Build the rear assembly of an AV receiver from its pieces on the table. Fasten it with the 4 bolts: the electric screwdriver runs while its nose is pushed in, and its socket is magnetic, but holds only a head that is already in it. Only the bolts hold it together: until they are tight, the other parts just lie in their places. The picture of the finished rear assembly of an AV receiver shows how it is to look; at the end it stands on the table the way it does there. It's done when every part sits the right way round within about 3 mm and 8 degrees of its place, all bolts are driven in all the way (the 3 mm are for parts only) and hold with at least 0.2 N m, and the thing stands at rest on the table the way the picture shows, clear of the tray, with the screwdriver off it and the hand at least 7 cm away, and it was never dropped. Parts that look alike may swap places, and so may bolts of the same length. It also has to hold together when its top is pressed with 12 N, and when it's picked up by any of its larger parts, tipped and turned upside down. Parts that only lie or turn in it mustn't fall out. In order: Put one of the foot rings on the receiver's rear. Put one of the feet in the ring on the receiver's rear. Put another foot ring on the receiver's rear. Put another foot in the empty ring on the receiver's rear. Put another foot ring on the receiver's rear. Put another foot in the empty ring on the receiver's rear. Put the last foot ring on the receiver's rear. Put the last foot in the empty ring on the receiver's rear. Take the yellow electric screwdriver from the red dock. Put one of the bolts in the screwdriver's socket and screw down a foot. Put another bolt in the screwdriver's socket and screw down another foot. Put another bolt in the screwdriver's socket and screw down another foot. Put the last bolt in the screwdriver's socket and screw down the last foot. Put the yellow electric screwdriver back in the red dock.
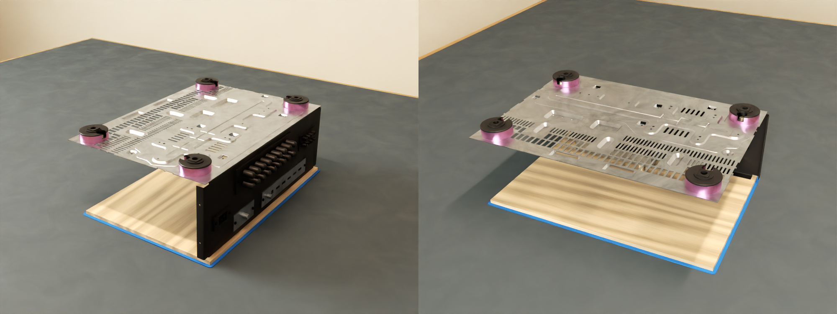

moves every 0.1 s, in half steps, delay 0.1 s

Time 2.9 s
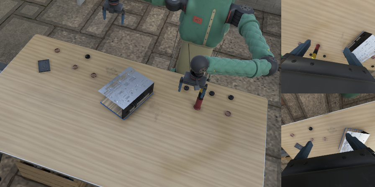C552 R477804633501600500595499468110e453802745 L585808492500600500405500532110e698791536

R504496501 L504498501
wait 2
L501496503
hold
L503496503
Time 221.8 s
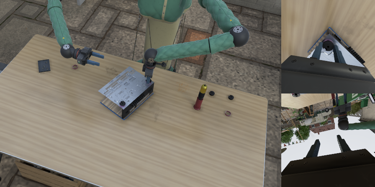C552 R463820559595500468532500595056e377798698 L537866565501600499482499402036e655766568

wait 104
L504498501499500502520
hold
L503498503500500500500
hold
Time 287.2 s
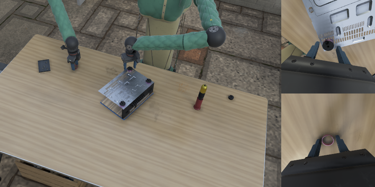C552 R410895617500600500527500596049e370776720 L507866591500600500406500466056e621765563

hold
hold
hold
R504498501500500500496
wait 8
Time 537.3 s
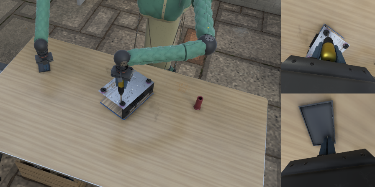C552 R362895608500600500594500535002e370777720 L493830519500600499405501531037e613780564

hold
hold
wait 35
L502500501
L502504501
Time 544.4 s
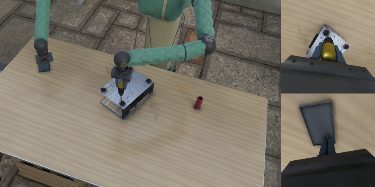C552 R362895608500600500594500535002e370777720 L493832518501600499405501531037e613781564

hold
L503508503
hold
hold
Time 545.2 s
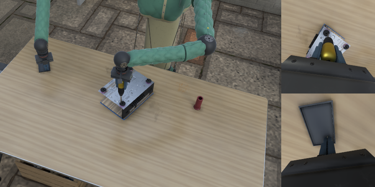C552 R362895608500600500594500535002e370777720 L493832518501600499405501531037e613781564

L503508503
hold
hold
hold
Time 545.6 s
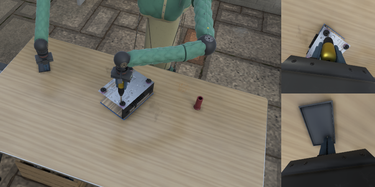C552 R362895608500600500594500535002e370777720 L493832518500600499405501531037e613781564

L501510503
hold
hold
hold
hold
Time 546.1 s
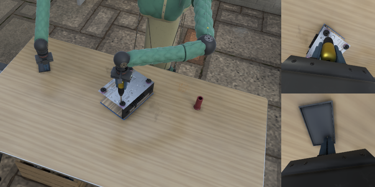C552 R362895608500600500594500535002e370777720 L493832518501600499405501531037e612781564

hold
L503510503e485498501
hold
R504488501 L503494503
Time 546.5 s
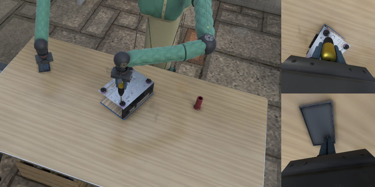C552 R362894608500600500594500535002e370776720 L493832518501600499405501531037e613780564

R504470501 L500464506
R509454499496492499500 L489444520
R521456499491474495500 L474442548
R532466498486460491500 L460458571
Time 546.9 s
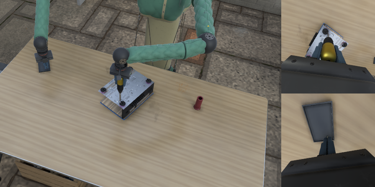C552 R363889607501600498592499540002e369775722 L491825521500600499405501531037e612777563

R539476496485452489500 L450476582
R542484495483450488500 L445484585
R543488491483448488500 L445488583502500501500
R544488494483448488500e501508492 L447484584
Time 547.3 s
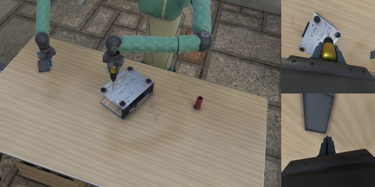C552 R372884606512599489572499570002e369775728 L480821539500600499405501532037e606775564

R544486495483448488500 L448482586
R546484496481448487500 L445482591
R546484496481448487500 L441482590
R543486497480450491500 L440484587
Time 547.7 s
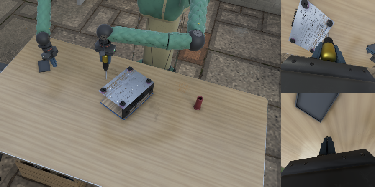C552 R381882605527595483539505592002e369776731 L467818557500600500405500532037e595774565

R542486495473452493500 L442482586
R542486495468454496500 L443482591
R540484492465454497500 L445482591
R544484495465454497500e502512494 L447484590
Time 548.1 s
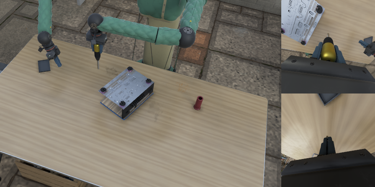C552 R389880603538589476506524597002e369779734 L454815576500600500405500531037e582773568

R544486495467454498500 L449486584
R542484495467456498500 L460494565
R544486494466456495500 L479510539
R544484494465456497500 L494512517
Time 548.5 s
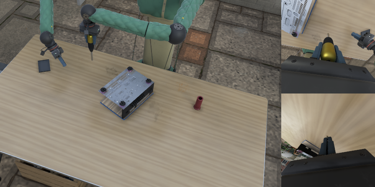C552 R398878602549581469475548584002e369780736 L444814592501600500405501532037e569771572

R546484496465456499500 L503506505
R546484496462458500500 L504496501499502502500
R543484497458462501500
R539484496455466502500 L503494503500500500500
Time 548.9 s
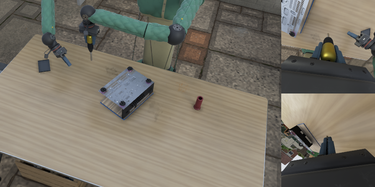C552 R407875600560572465452567557002e369784737 L443817593500600500405500532037e568772573

R539484496453468503500
R542484495453468503500
R542484495453468503500
R542482493453468503500
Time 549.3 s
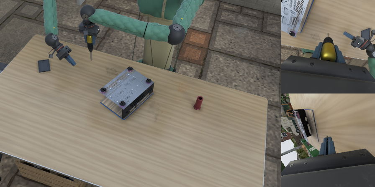C552 R415872599568560458441579517002e370788739 L443817594500600500405500532037e568772573

R542482495453468503500e503528484
R541482497453470503500
R539480496452472505500
R539480496449476506500
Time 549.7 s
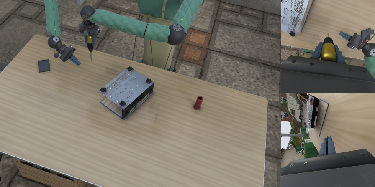C552 R423869597577546456440576475002e370793739 L443817593500600500405500532037e568773573

R539482496447482508500 L503494503
R539484496447484508500
R539482496447486508500
R539482496445486507500
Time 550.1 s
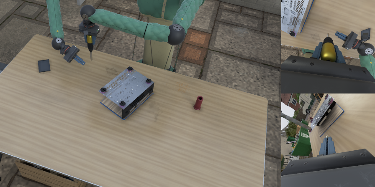C552 R431865596581533451442555441002e371798740 L443816594500600500405500532037e568773573

R539482496445486507500
R539484498447486508500e511544485
R539484498445486507500
R534486499451488507500
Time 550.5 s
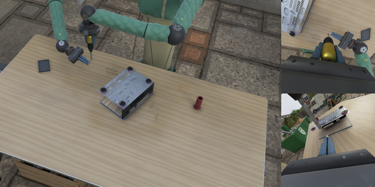C552 R439862595585517450447523419002e373806740 L443817593500600500405500532037e568773573

R530488499463490505500
R519490500478494503500
R510494501489496501500
hold
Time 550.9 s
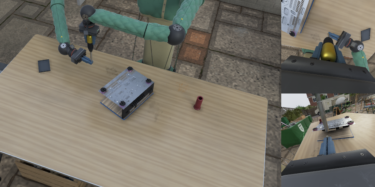C552 R444861594587508452451501413002e375813739 L443816593500600500405500532037e568773573

R502496501500500500500
R502496501
hold
hold
hold
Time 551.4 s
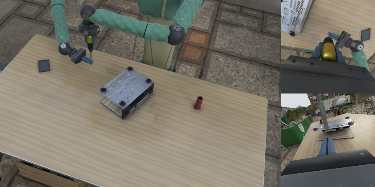C552 R444860594587508452452501412002e375813739 L443816593500600500405500532037e568773573

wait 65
L503502505
L503510509
L505514510
L504512506
L503510503
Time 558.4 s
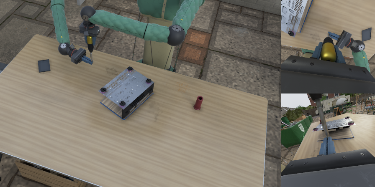C552 R444860594587508452452501412002e375813739 L443819595500600500405500532037e568774573

L503508503
L503510503
L504512501
L504512501
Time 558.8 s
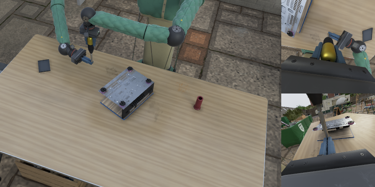C552 R444861594587508452452501412003e375813739 L443822595500600500405500532037e568775573

hold
R504490501498500499500
hold
L503498503
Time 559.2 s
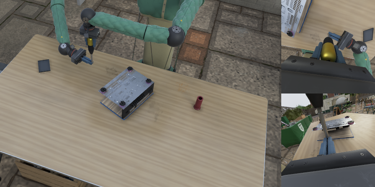C552 R444861594587509452451500413003e375813739 L444823595501600500405501532037e568776573

L506490502
L506490502
hold
hold
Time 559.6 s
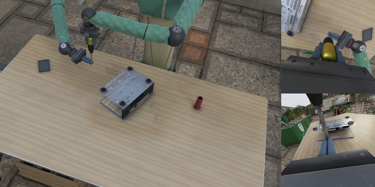C552 R444861594587509452452500413002e375813739 L444821595500600500405500532037e569775573

hold
hold
L503496503
hold
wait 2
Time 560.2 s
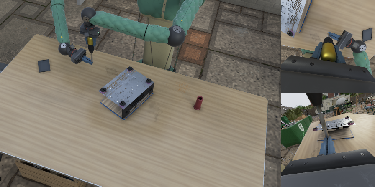C552 R444861594587508452452500412002e375813739 L444821595500600500405500532037e568775573

hold
hold
hold
hold
hold
hold
hold
hold
hold
R502496501500500500506
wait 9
L504492501
L504484501
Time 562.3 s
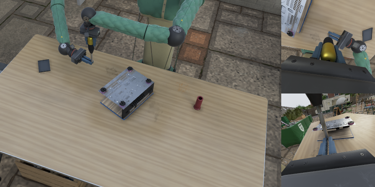C552 R444861594587508452452500412006e375813739 L444821595500600500405500532037e568775573

L502478501
L501476503
L501480503
hold
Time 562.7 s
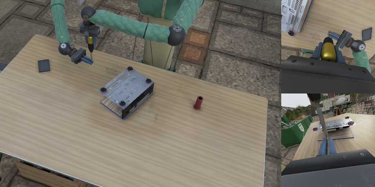C552 R444860594587508452452500412006e375813739 L444819595500600500405500532037e568774573

L502492501
hold
hold
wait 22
R496494505 L513494500
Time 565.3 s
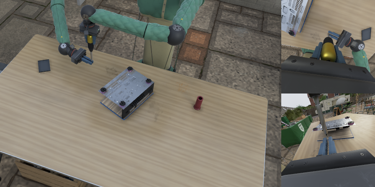C552 R444861594587508452452500412006e375813739 L444818595500600500405500532037e568773573

R481492513 L532496494
R464478520500500500540 L556496485
R453454522500500500540 L576496479
R444434522500500500540 L593496474
